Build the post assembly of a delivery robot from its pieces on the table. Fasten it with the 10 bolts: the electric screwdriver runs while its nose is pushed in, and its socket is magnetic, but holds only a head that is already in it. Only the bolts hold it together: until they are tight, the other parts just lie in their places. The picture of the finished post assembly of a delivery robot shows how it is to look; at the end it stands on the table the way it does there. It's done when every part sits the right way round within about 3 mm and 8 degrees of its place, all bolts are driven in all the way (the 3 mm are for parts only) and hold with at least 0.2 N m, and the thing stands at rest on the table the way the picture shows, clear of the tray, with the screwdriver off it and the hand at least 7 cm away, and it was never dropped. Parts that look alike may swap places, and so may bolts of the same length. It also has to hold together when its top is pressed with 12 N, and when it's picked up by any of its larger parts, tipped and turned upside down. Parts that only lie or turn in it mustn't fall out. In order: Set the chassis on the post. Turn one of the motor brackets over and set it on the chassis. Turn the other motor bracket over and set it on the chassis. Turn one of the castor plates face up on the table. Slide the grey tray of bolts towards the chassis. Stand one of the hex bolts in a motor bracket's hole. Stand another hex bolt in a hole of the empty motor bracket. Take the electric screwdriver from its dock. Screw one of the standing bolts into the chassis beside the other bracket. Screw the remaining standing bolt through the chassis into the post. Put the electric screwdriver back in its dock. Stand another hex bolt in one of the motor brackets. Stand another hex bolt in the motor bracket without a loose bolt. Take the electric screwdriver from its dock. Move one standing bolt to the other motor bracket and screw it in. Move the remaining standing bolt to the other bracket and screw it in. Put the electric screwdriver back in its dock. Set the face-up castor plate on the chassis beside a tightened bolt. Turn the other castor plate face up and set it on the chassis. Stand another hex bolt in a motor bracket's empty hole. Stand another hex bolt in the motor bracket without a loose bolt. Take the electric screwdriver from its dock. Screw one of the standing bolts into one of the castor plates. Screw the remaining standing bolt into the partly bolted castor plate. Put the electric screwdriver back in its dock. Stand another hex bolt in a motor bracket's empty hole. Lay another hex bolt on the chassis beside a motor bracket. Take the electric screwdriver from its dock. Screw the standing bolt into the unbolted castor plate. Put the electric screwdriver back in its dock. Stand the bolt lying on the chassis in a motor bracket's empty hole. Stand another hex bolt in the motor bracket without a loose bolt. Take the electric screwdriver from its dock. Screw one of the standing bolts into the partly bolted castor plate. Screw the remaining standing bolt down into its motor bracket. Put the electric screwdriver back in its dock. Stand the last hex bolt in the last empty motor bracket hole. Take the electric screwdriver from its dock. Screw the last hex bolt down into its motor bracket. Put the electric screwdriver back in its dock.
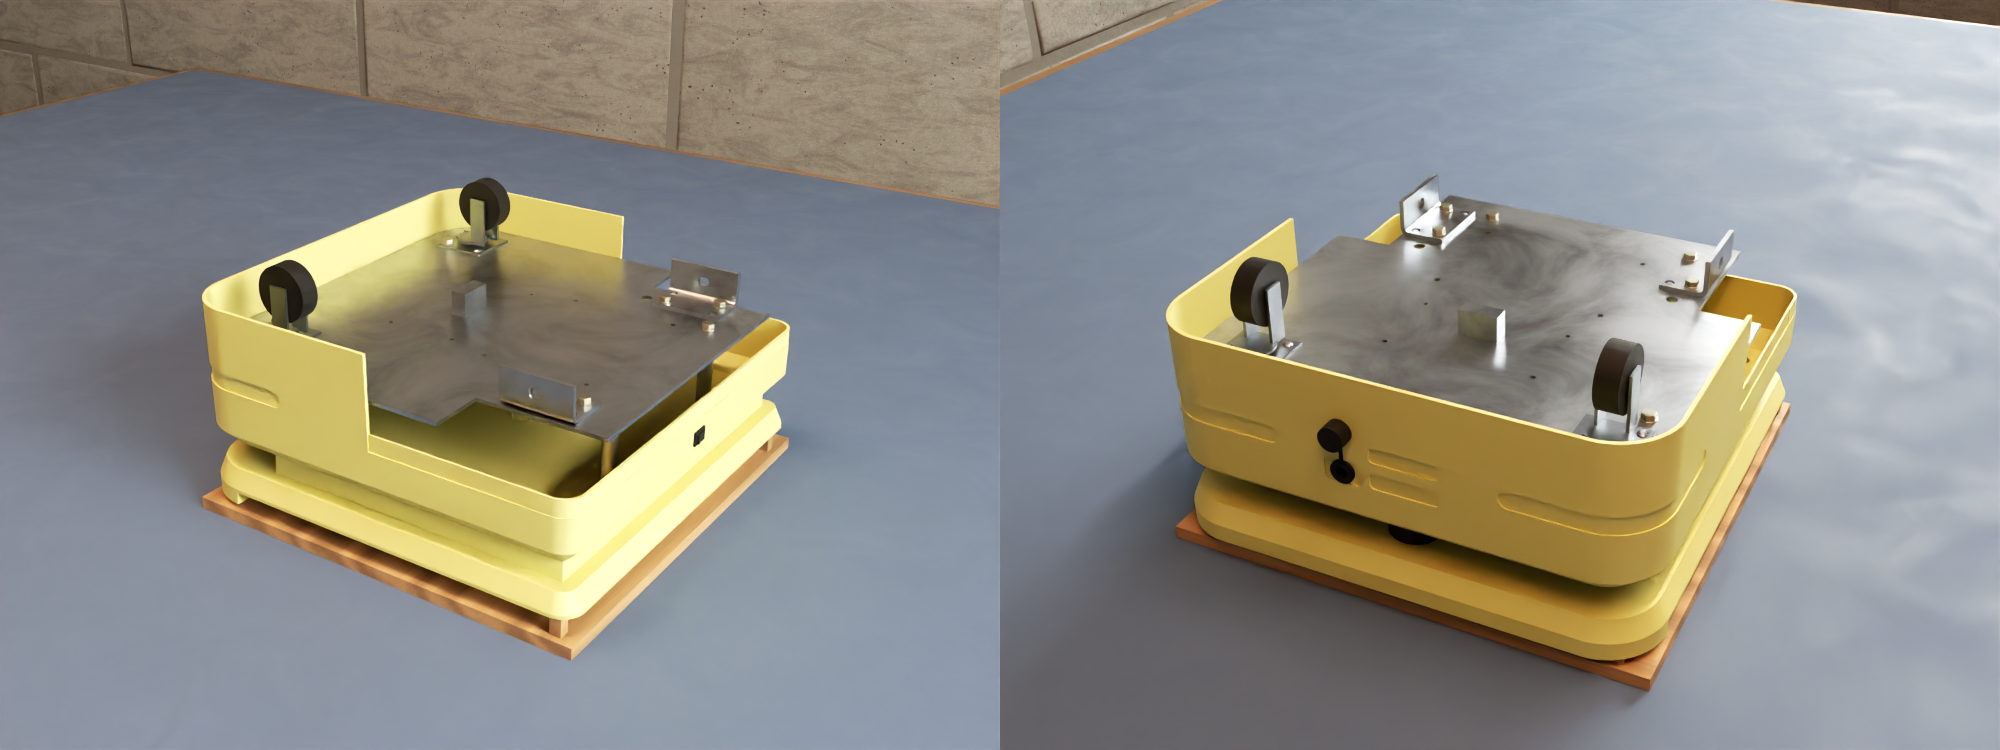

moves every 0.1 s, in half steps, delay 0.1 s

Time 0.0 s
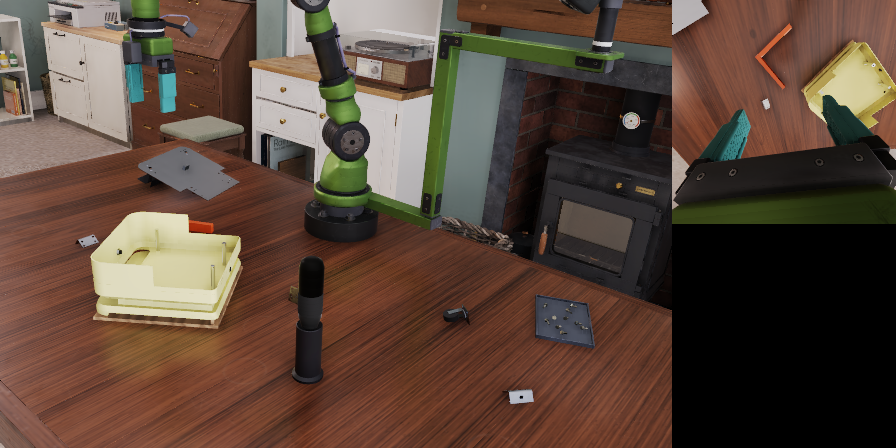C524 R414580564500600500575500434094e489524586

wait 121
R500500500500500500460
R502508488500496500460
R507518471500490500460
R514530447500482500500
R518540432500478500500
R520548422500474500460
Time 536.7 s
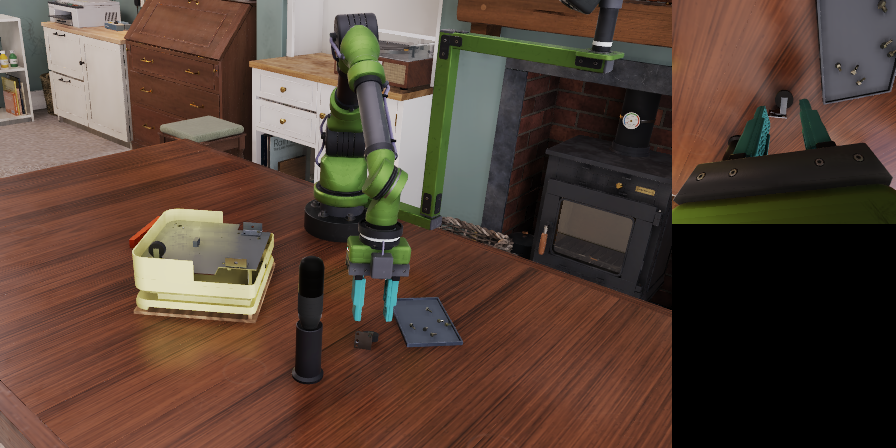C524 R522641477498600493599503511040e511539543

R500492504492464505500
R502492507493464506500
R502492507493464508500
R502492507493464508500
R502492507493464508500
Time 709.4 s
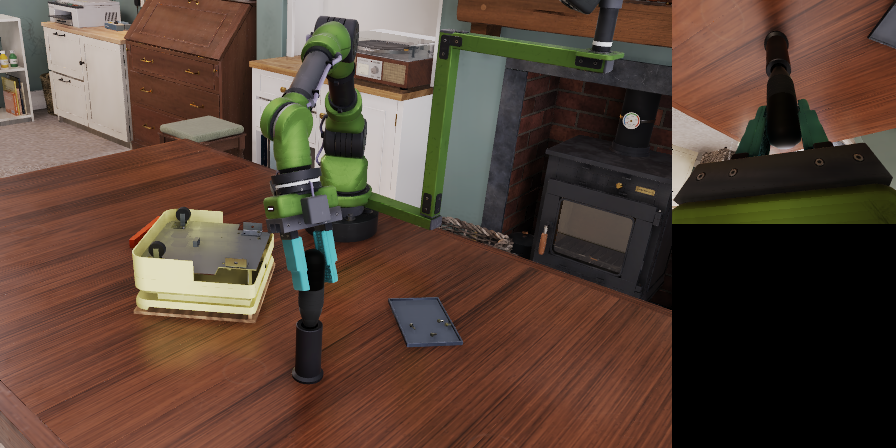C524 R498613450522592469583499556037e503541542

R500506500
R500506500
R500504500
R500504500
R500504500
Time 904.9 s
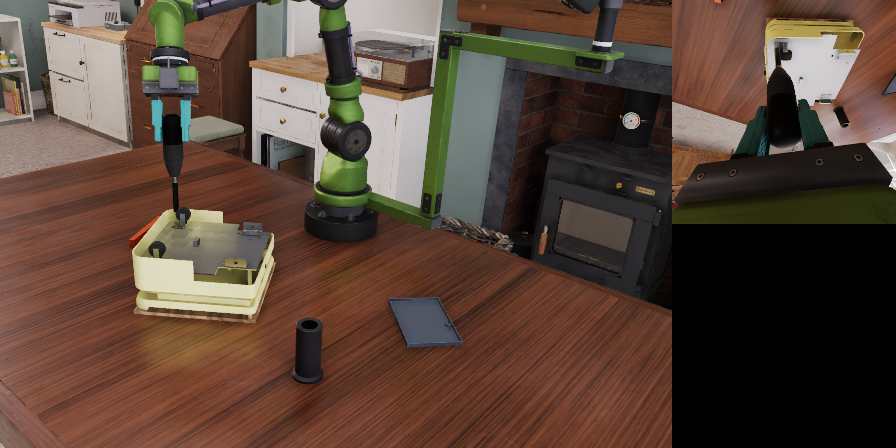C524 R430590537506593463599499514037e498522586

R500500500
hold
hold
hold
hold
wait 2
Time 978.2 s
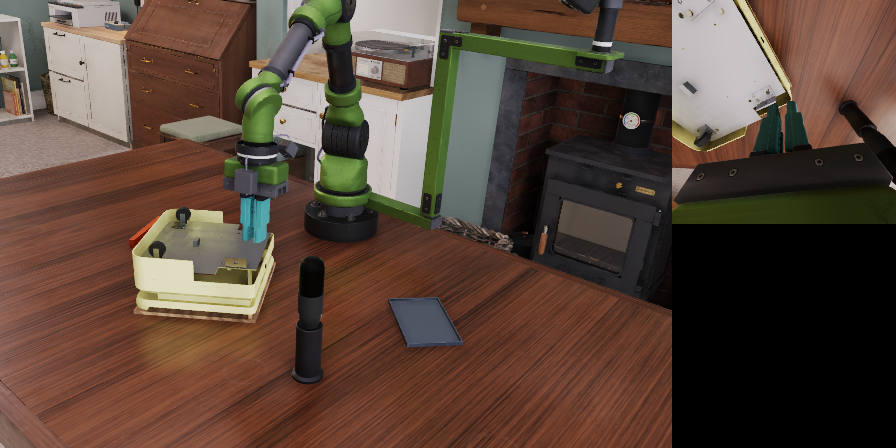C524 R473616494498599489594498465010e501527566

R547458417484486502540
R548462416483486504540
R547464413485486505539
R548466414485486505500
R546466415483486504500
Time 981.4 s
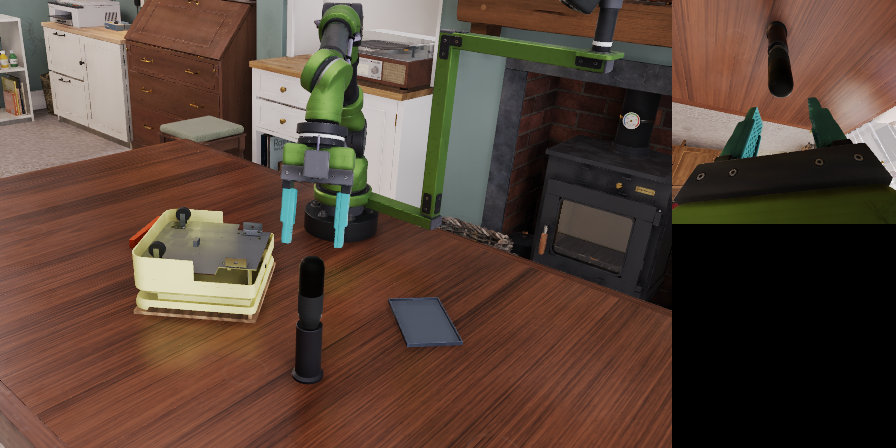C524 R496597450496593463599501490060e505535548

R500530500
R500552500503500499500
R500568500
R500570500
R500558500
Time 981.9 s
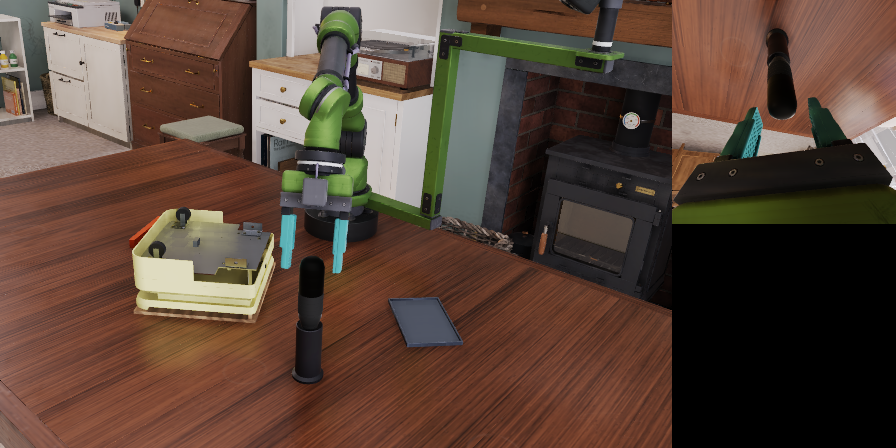C524 R497609450496593464599500490060e505537546

R500540500
R500520500
R500506500
hold
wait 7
R500500500500498500460
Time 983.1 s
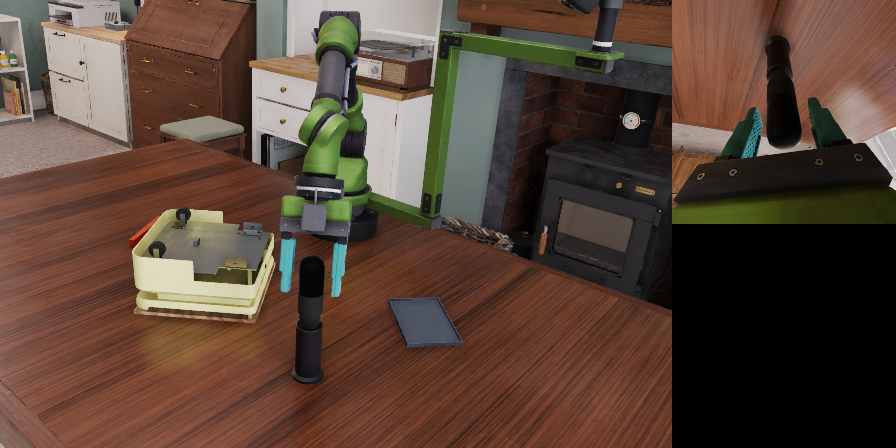C524 R496616450496593464599500490060e504538544

R500500500500498500460
R500500500500500500460
hold
R500500500500500500460
R500500500500500500490
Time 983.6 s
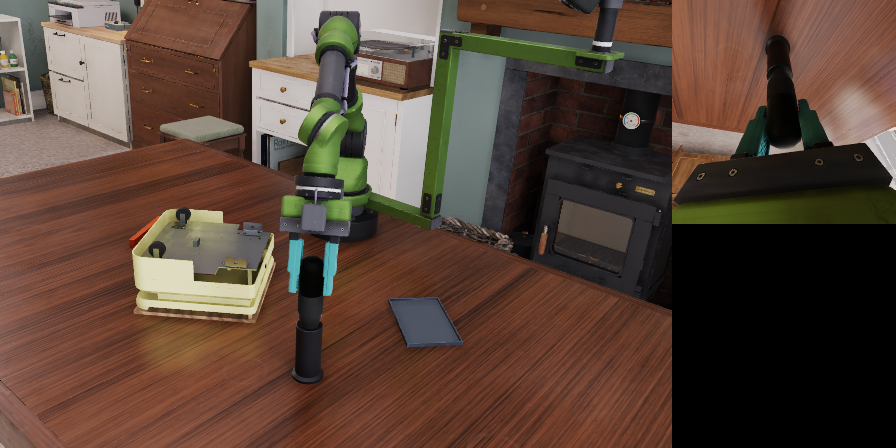C524 R496616450496593464600500490037e504538544

R500500500500500500490
R500500500500500500490
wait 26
R500482500
R500456500
R500422500
R500402500
R496394500502502501500
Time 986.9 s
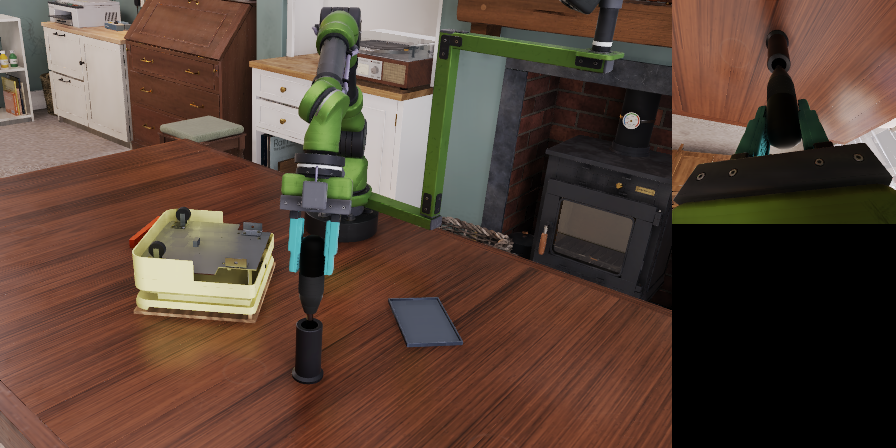C524 R496605450496593464600500490037e504537546

R490402505505508498500
R468426522508516497500
R443458542512526496500
R429480556517532496500
R427490560519534496500
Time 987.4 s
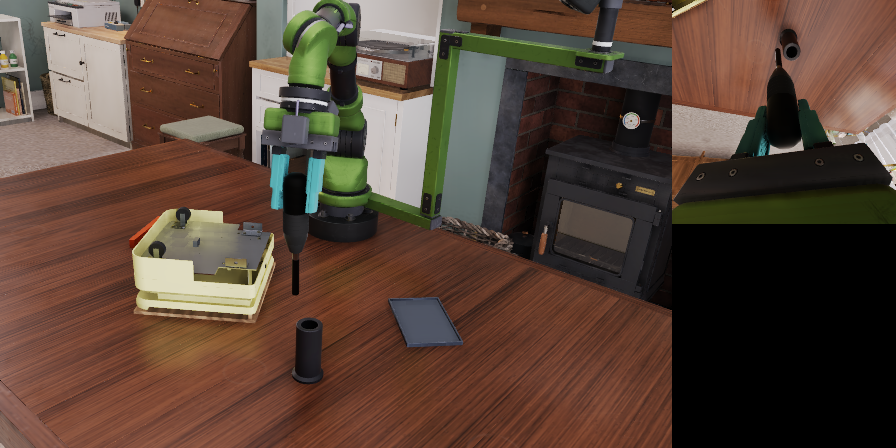C524 R488586456494596472597499476037e504535549

R427494562518534498500
R426496564518534498500
R427498566518534498500
R428502569517534500500
R434506565516532502500
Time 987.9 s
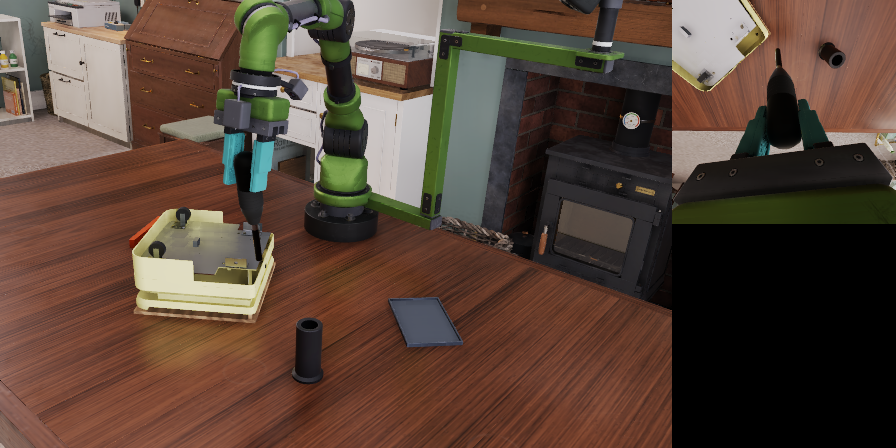C524 R467585475490599492583504445037e499533553

R445512558516528504500
R464520542511520504500
R486526525506510502500
R500520511
R500508504500502500500
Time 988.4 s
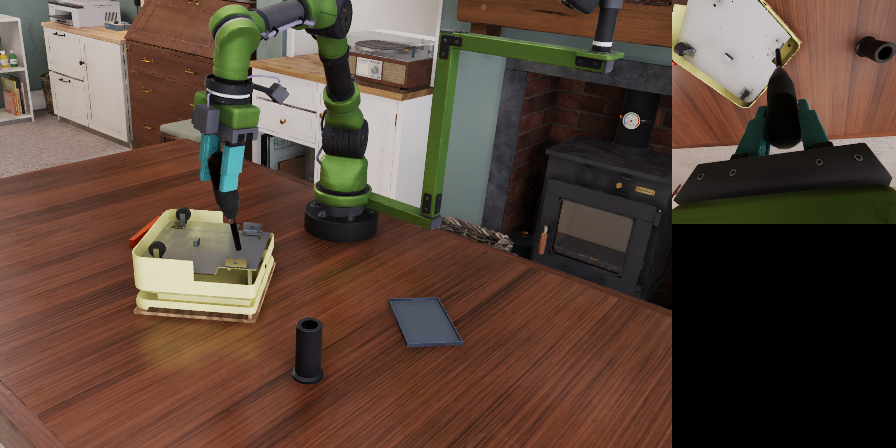C524 R459590485487599502574510434037e499532554

R502500501
hold
hold
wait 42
R504502506
R509506510
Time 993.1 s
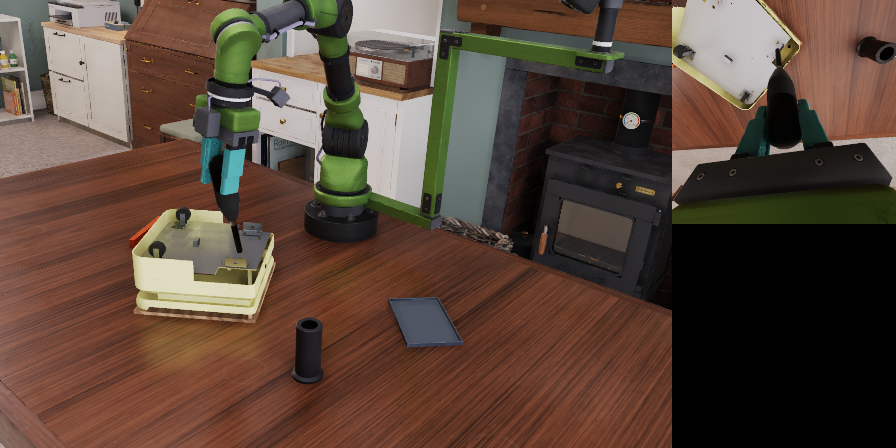C524 R459591485487599501574510433037e499532555

R510510508
R504512506
R502514505
R500512504
R500508504
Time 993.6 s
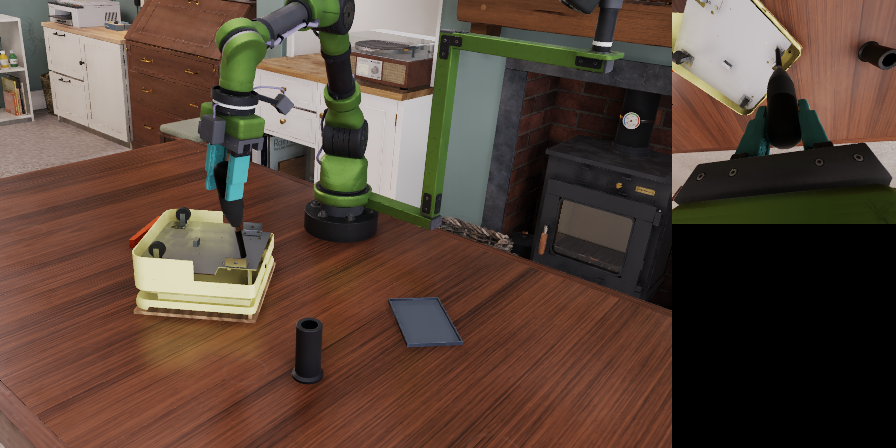C524 R461594487487599501574510433037e500531557

R501506503
R501504503
R502504501
R502502501
R502502501501496498500
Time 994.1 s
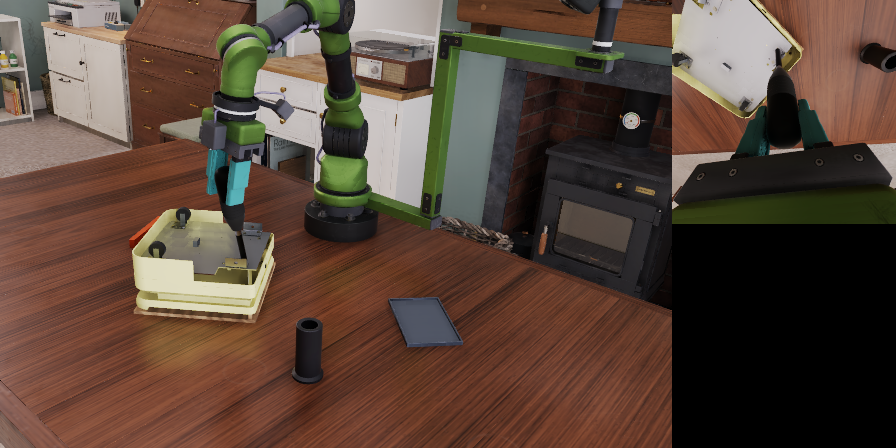C524 R461596487487599501574510433037e500530557

R502500501500484496500
R502500501497472490500
R503500499498464489500
R504502500498462489500
R505500498495464490500
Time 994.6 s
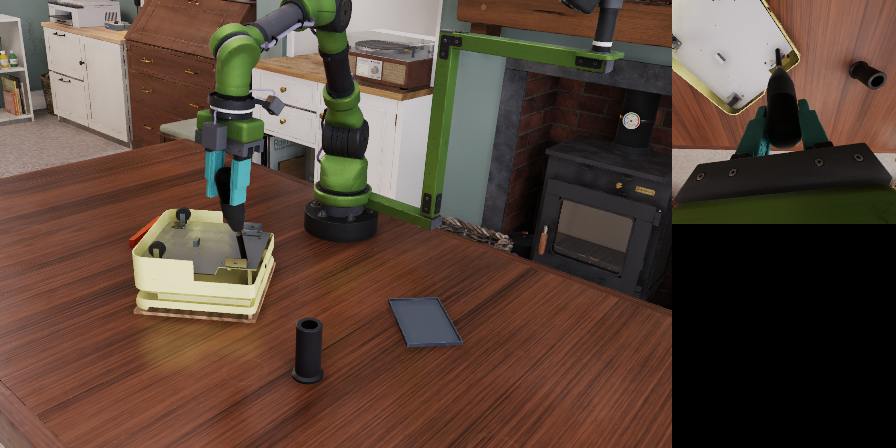C524 R462596487494600497587504450037e498530559

R503498499495464490500
R503498499496464488500
R504498500496462488500
R504500500495462490500
R504500500495464490500
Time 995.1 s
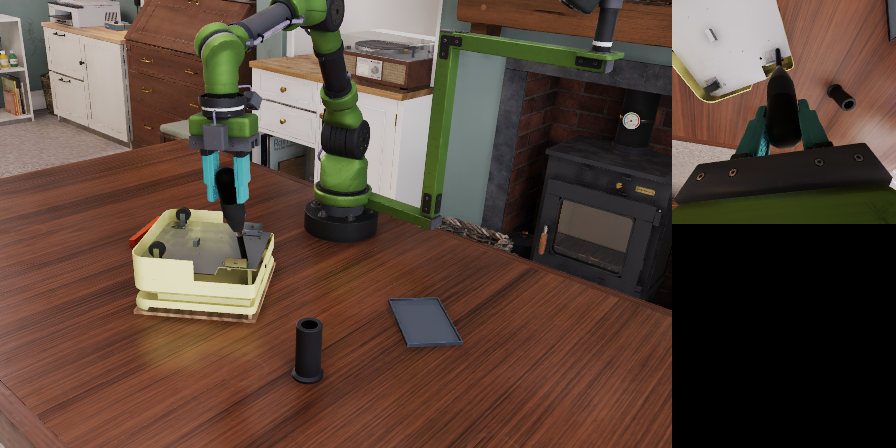C524 R463596487506600493598493482037e495530560

R502500501495464490500
R504500501495462490500
R504500501495462490500
R504500501495464490500
R504500501495464490500
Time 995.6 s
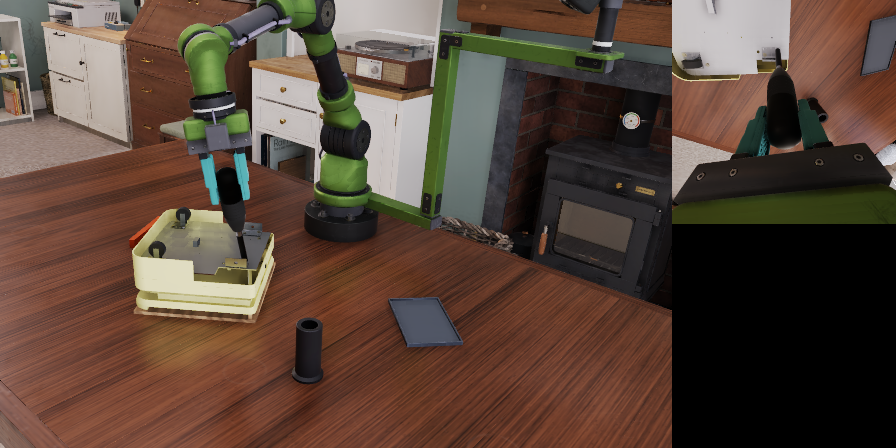C524 R464596487519598493597483517037e491532559

R504500501495466490500
R502498501498478493500
R501496498499492497500
R499490497
R498482499497500501500
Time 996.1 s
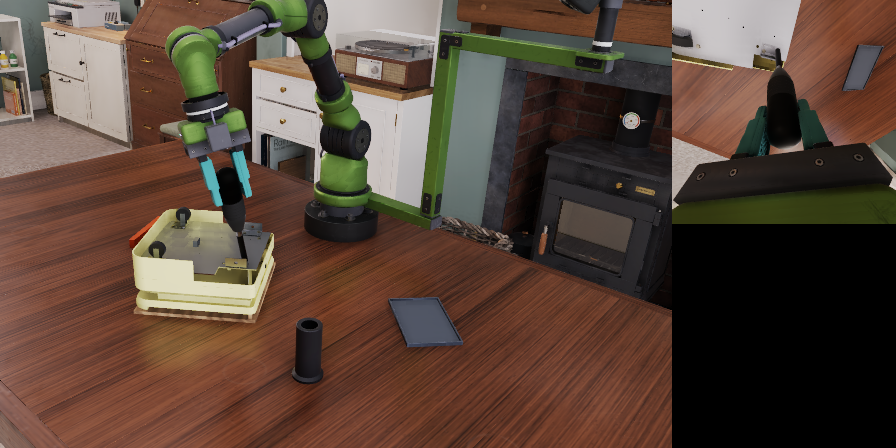C524 R464596487526596495591478536037e487534558

R505474515487500506500
R515466534472500513500
R519464544464500514500
R518468541467500513500
R511480526481500510500
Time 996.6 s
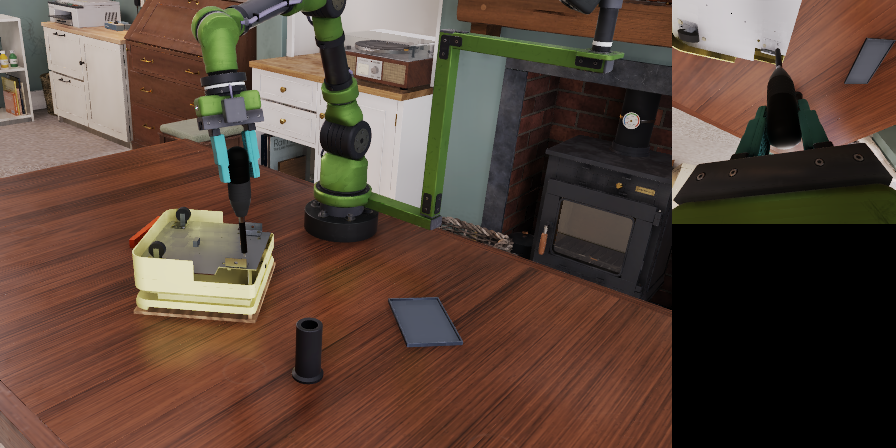C524 R467589493518595475592494539037e496525572

R503492510494500504500
hold
R500498500
hold
hold
hold
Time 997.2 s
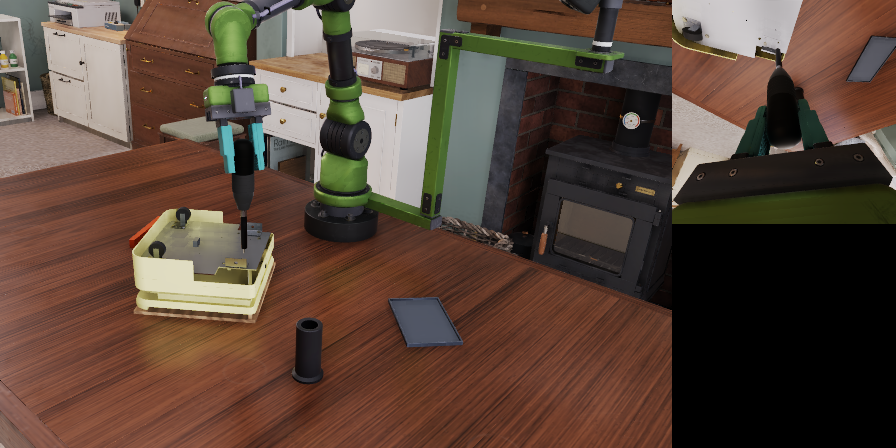C524 R468587496515594469592498539037e501523579

hold
hold
hold
hold
hold
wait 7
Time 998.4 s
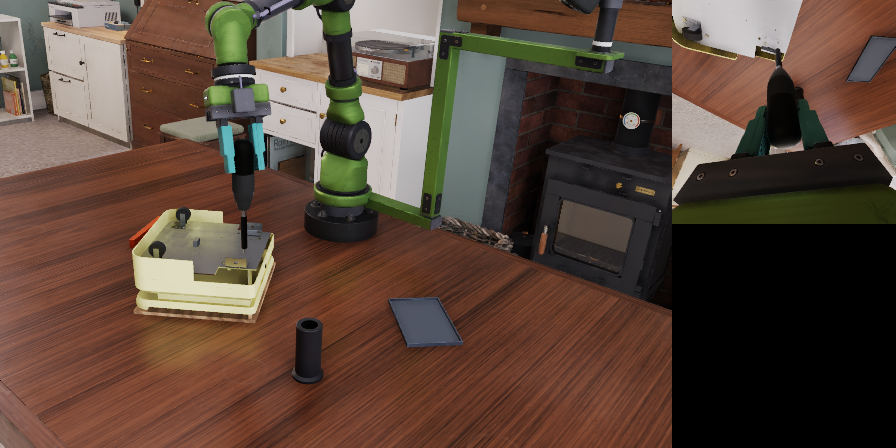C524 R468587496515594469592498539037e501523579

hold
hold
hold
hold
hold
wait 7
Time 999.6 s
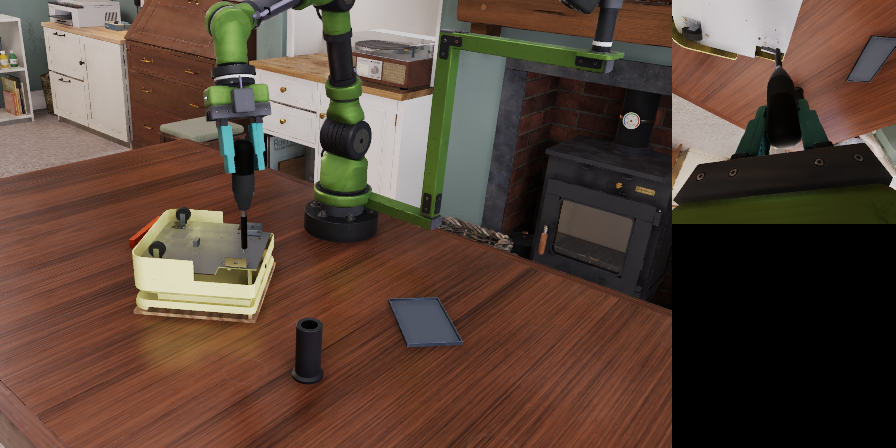C524 R468587496515594469592498539037e501523579

hold
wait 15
R500504504
R502514507497500501500
R503516508
R503512508497500501500
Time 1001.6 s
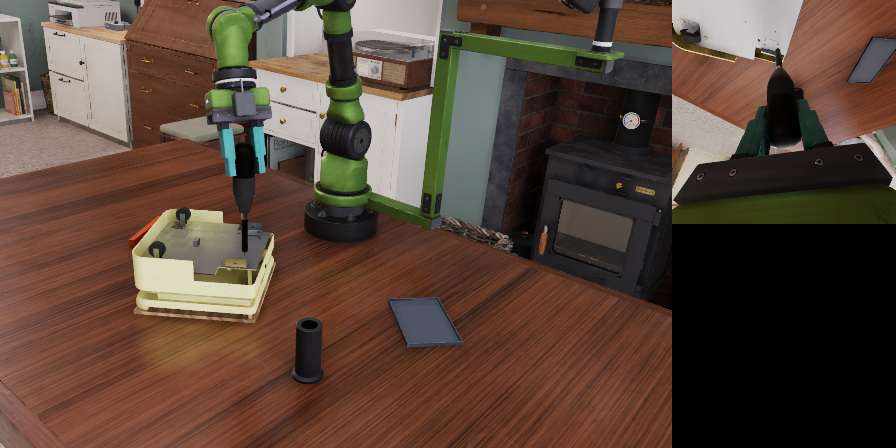C524 R468590496514594468592499539037e501523579

R502506505497500501500
hold
hold
hold
hold
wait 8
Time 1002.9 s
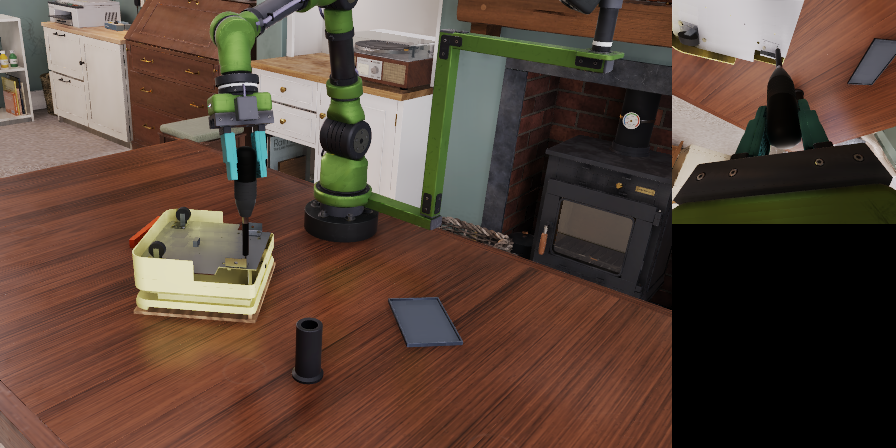C524 R469591497514593467592500539037e502522581

hold
R500500500
R499504502
R499506502
R499508502
R499508502
R499506504
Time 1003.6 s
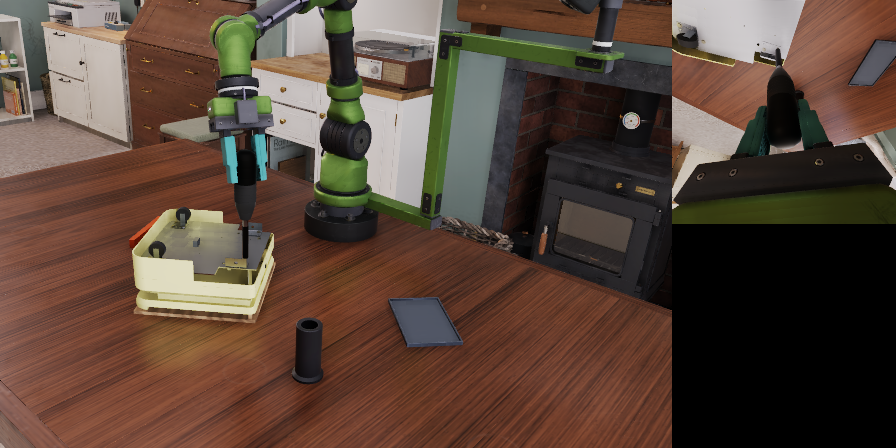C524 R469593497514593467592500539037e502522580

R499504504
R499504504
R499504502
R499508502
R500498500500500500500
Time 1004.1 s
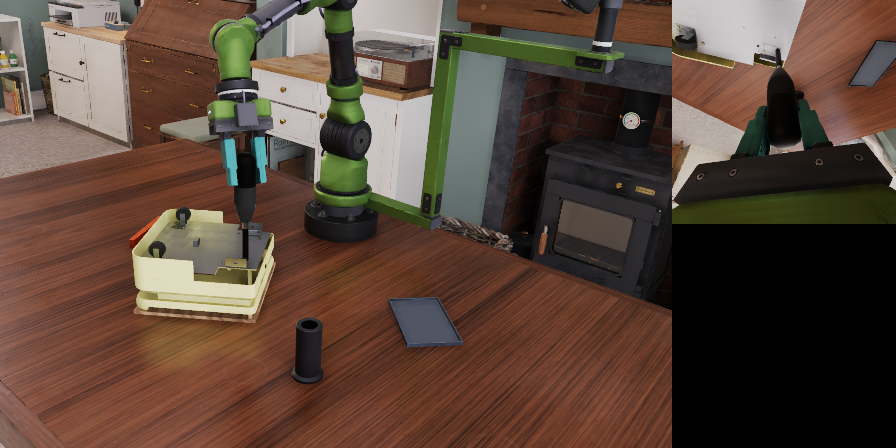C524 R469594498514593466592500539037e502522581

hold
hold
hold
hold
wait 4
R503500497
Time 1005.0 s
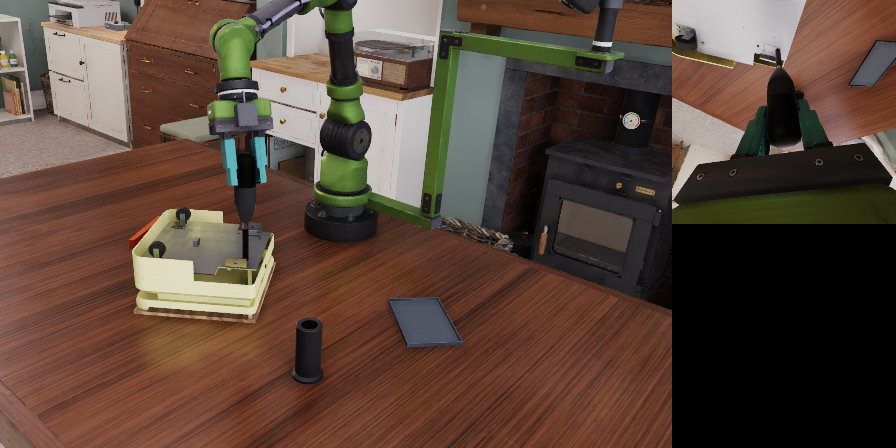C524 R469594498514593467592500539037e502522581

R505500491
hold
hold
R497498501
R494498504
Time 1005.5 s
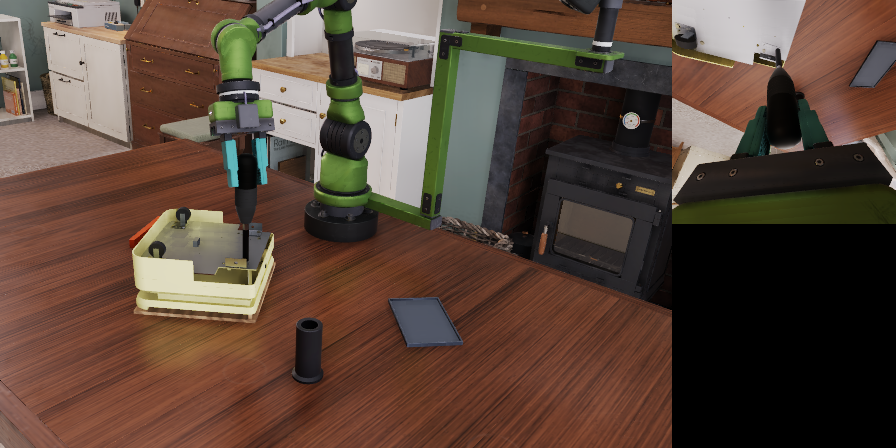C524 R469594497513594468592500539037e502523580

R496500505
R499500504
R502500501
R501500498
R501500496
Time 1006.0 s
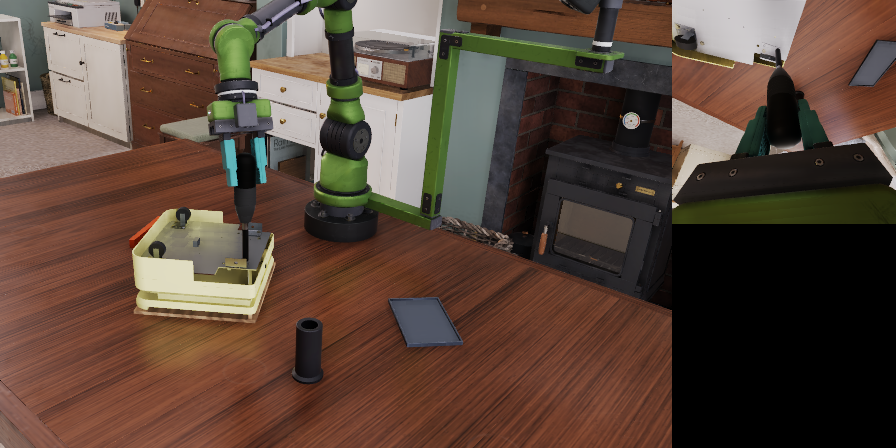C524 R469594498514593466592500539037e502522581

hold
hold
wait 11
R500502500
R500506500
R500508500
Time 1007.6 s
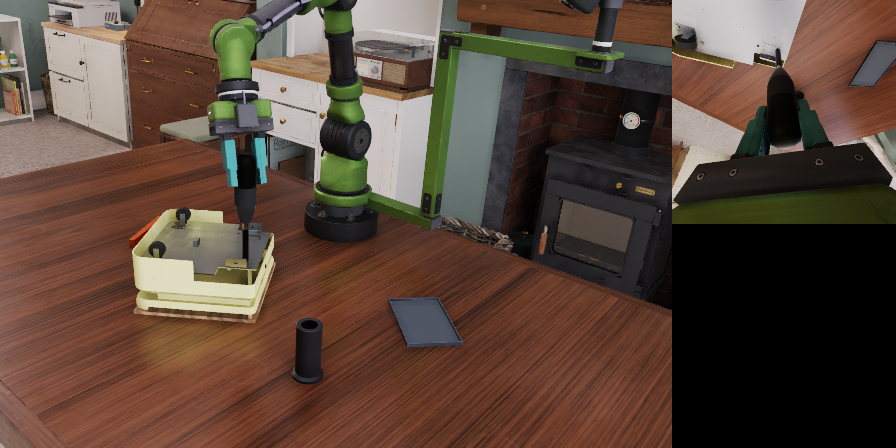C524 R469594497514593467592500539037e502523580

hold
R501506498
R501508498
hold
hold
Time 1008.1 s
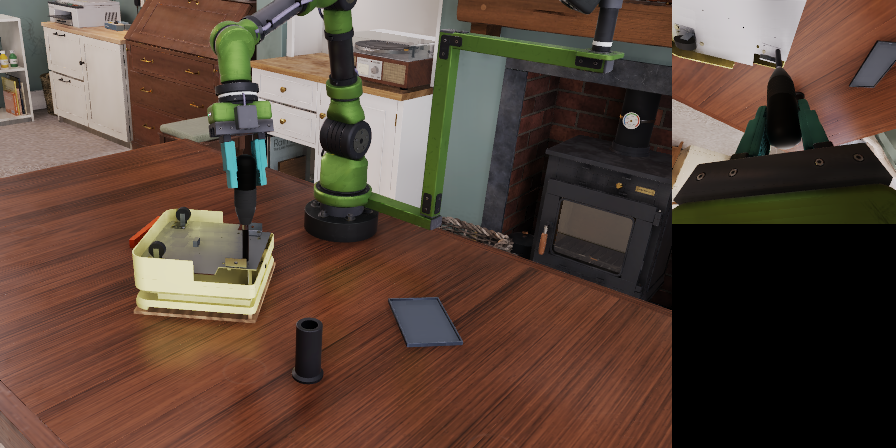C524 R469595497514593467592500539037e502523580

hold
R500508500
hold
hold
hold
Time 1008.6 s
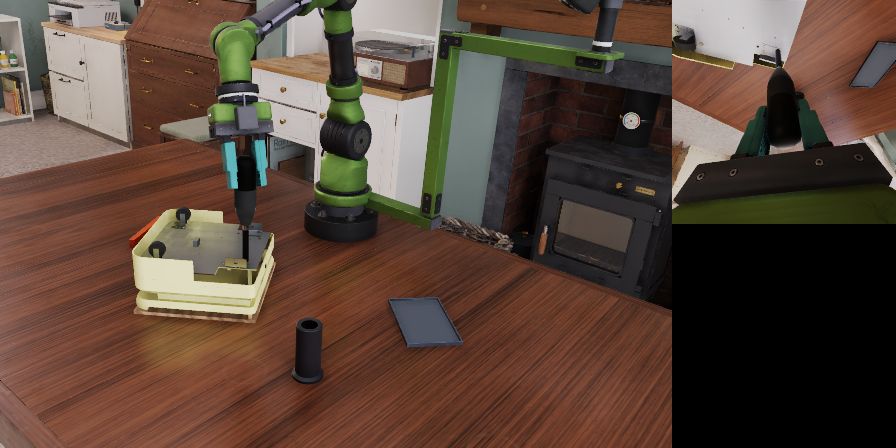C524 R469595497514593467592500539037e502523580

hold
hold
hold
R501508498
hold
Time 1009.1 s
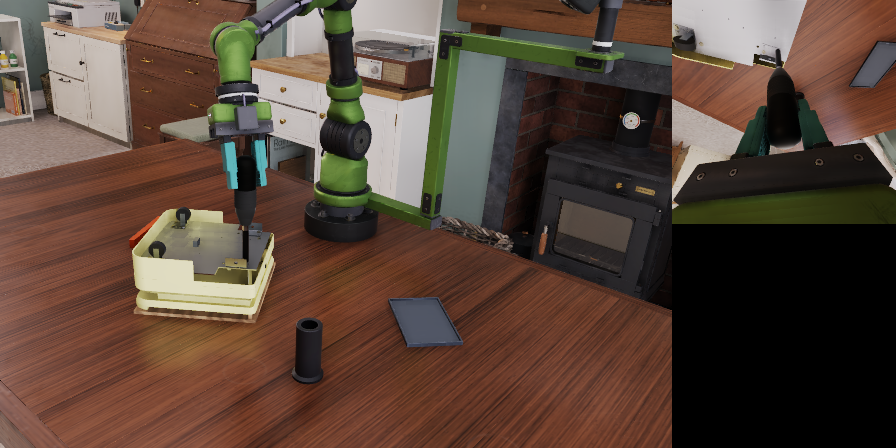C524 R469595497514593467592500539037e502523580

hold
hold
hold
hold
hold
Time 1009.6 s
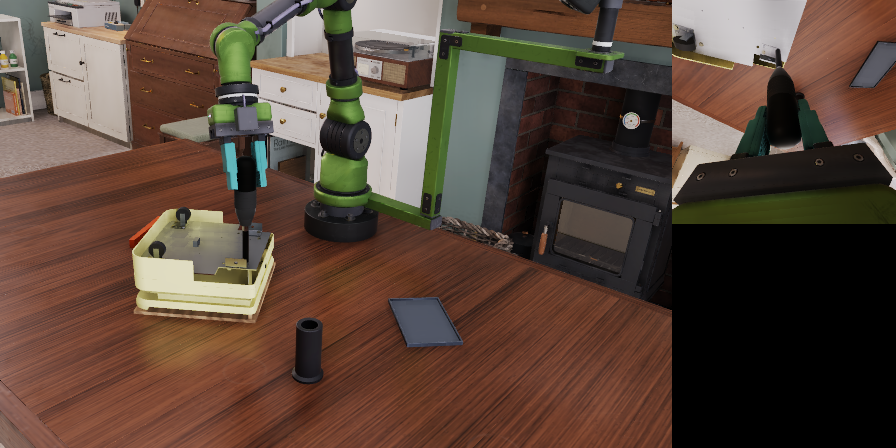C524 R469595497514593467592500539037e501523580

R500508500
hold
hold
hold
hold
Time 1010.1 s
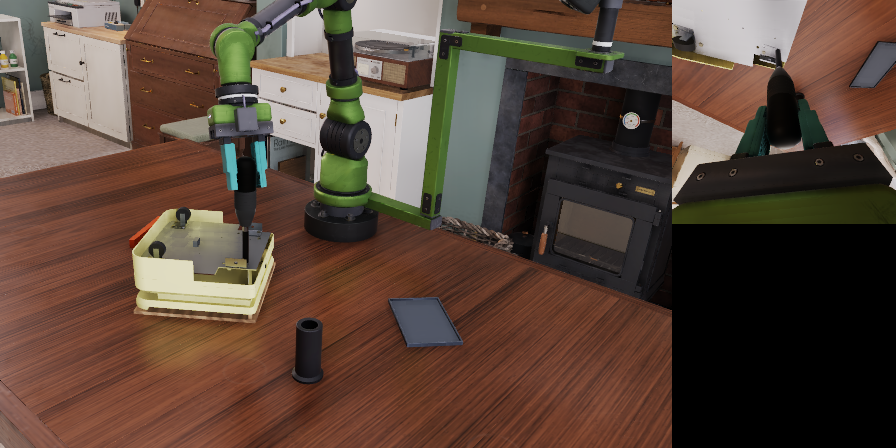C524 R469595497514593467592500539037e501523580

hold
R501508498
hold
hold
hold
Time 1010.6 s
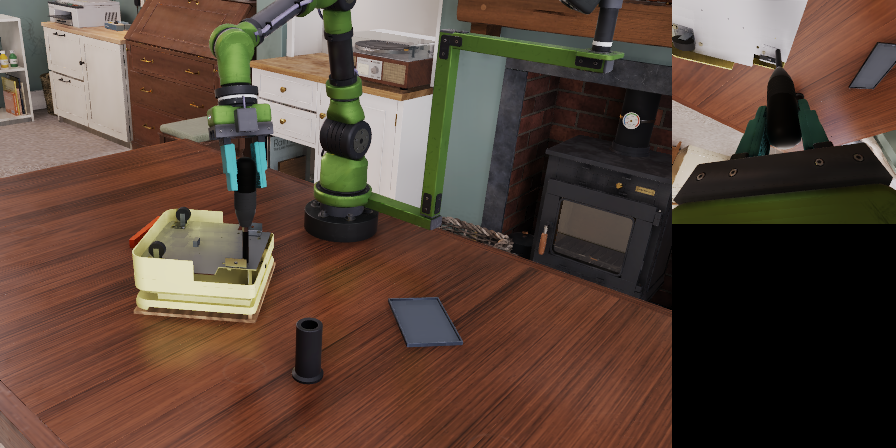C524 R469596497514593467592500540037e501523580

R500508500
hold
hold
hold
hold
hold
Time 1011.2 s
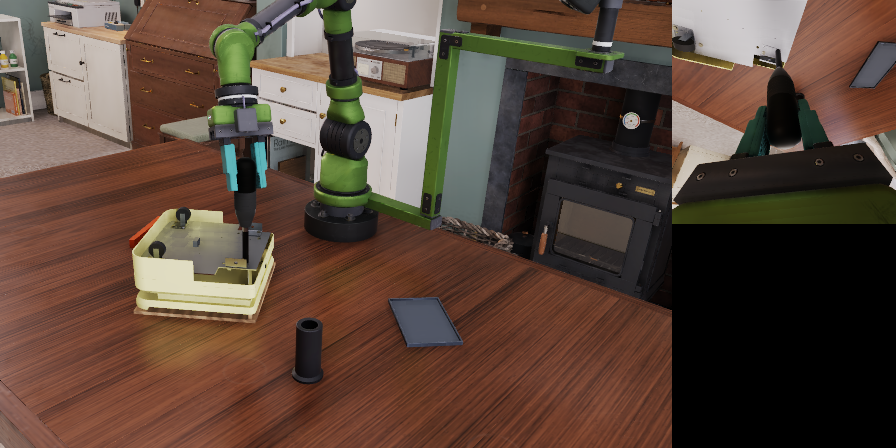C524 R469596497514593467592500539037e501523580

hold
hold
R501502498
R501492498
R503482499
R500474500
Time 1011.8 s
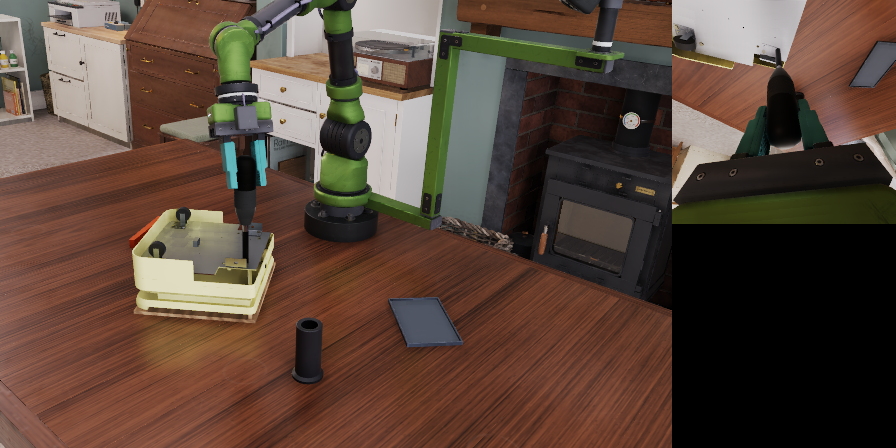C524 R469595497514593467592500539037e501523580

R500464500
R499472502
R500482500
hold
hold
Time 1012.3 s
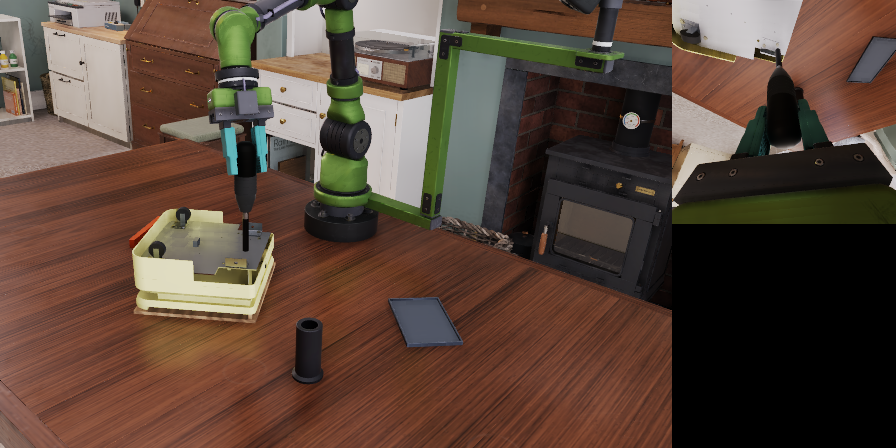C524 R469589497514593466592500539037e502522581

R500498500
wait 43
R503492497
R510478485500502500500
R519472467500504500500
R536478441500506500500
R547488424500506500500
